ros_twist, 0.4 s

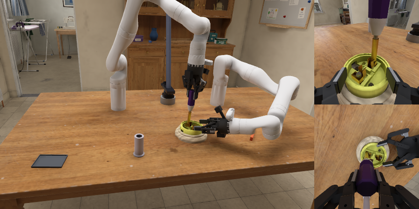R 399 11 213, -1 -1 -100, 87 50 -1, 32. L 455 45 69, -62 -74 -24, -77 64 0, 76. Camera 1357 -371 578, -90 20 -39, 20 98 4

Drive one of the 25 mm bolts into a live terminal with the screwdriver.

right_twist: {linear: {x: -0.002, y: 0.001, z: -0.003}, angular: {x: 0.00, y: 0.00, z: 0.00}}
right_gripper: {position: 0.022}
left_twist: {linear: {x: 0.000, y: 0.000, z: 0.000}, angular: {x: 0.00, y: 0.00, z: 0.00}}
left_gripper: {position: 0.076}
